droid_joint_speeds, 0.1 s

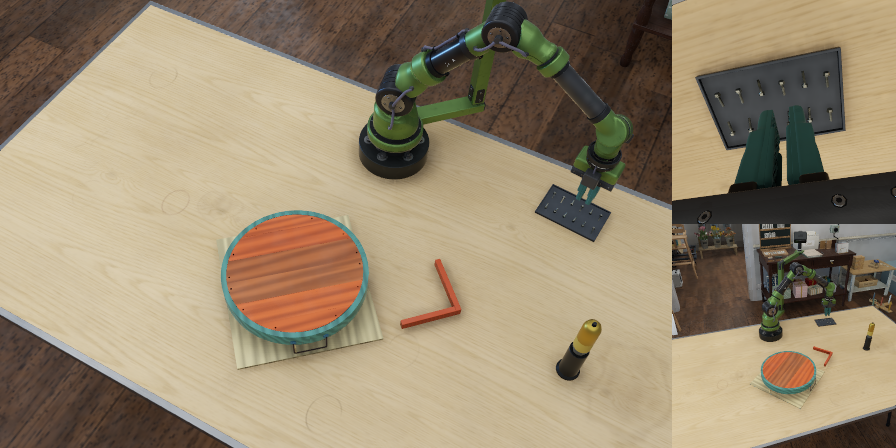R joints -55 34 -6 93 -12 61 81, 294 354 71, 0 0 -100, 78 63 0, 11. Camera 1132 -463 1468, -54 15 -83, 28 96 -1

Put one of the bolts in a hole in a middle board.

[0.00, 0.00, 0.00, 0.00, 0.00, 0.00, 0.00, 0.88]
